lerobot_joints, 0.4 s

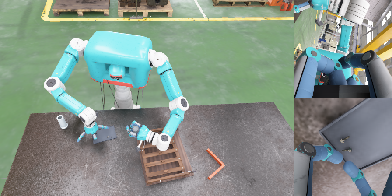R joints 77 24 -71 77 77 -86 26, 500 -54 24, 1 0 -100, 76 65 0, 7, tips 0 -10 111, 96 0 109, 0 10 111, -96 0 109. L joints 48 41 -27 68 -36 86 -16, 504 171 205, -24 -97 2, 89 -21 41, 0, tips 0 0 114, 6 0 77, 0 -11 77, -8 0 77. Torso joints 363. Base. Camera 1047 340 1105, -65 -8 -76, -18 98 4
{"right_j1.pos": 77.1, "right_j2.pos": 24.0, "right_j3.pos": -70.8, "right_j4.pos": 76.7, "right_j5.pos": 76.6, "right_j6.pos": -86.5, "right_j7.pos": 25.7, "right_grip.pos": 6, "right_thumb_x.pos": 0.0, "right_thumb_y.pos": -10.2, "right_thumb_z.pos": 111.3, "right_index_x.pos": 95.8, "right_index_y.pos": 0.0, "right_index_z.pos": 108.7, "right_middle_x.pos": 0.0, "right_middle_y.pos": 10.3, "right_middle_z.pos": 111.2, "right_ring_x.pos": -96.1, "right_ring_y.pos": 0.0, "right_ring_z.pos": 108.5, "left_j1.pos": 48.3, "left_j2.pos": 41.4, "left_j3.pos": -26.9, "left_j4.pos": 67.8, "left_j5.pos": -36.3, "left_j6.pos": 86.4, "left_j7.pos": -16.1, "left_grip.pos": 0, "left_thumb_x.pos": 0.0, "left_thumb_y.pos": -0.4, "left_thumb_z.pos": 113.7, "left_index_x.pos": 5.9, "left_index_y.pos": 0.0, "left_index_z.pos": 77.1, "left_middle_x.pos": 0.0, "left_middle_y.pos": -10.5, "left_middle_z.pos": 76.6, "left_ring_x.pos": -7.7, "left_ring_y.pos": 0.0, "left_ring_z.pos": 76.7, "t1.pos": 363.2, "forward.pos": 0.0, "left.pos": 0.0, "turn_left.pos": 0.0}

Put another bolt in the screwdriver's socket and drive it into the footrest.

{"right_j1.pos": 75.6, "right_j2.pos": 22.8, "right_j3.pos": -71.7, "right_j4.pos": 75.4, "right_j5.pos": 75.2, "right_j6.pos": -84.9, "right_j7.pos": 25.5, "right_grip.pos": 6, "right_thumb_x.pos": 0.0, "right_thumb_y.pos": -10.3, "right_thumb_z.pos": 111.2, "right_index_x.pos": 96.1, "right_index_y.pos": 0.0, "right_index_z.pos": 108.5, "right_middle_x.pos": 0.0, "right_middle_y.pos": 9.5, "right_middle_z.pos": 111.2, "right_ring_x.pos": -96.2, "right_ring_y.pos": 0.0, "right_ring_z.pos": 108.4, "left_j1.pos": 48.4, "left_j2.pos": 41.6, "left_j3.pos": -27.0, "left_j4.pos": 68.0, "left_j5.pos": -36.5, "left_j6.pos": 86.3, "left_j7.pos": -15.9, "left_grip.pos": 0, "left_thumb_x.pos": 2.0, "left_thumb_y.pos": -1.1, "left_thumb_z.pos": 113.1, "left_index_x.pos": 20.9, "left_index_y.pos": -1.0, "left_index_z.pos": 18.1, "left_middle_x.pos": 3.0, "left_middle_y.pos": -22.5, "left_middle_z.pos": 16.9, "left_ring_x.pos": -20.7, "left_ring_y.pos": -3.0, "left_ring_z.pos": 16.7, "t1.pos": 363.3, "forward.pos": -0.1, "left.pos": 0.0, "turn_left.pos": 0.0}
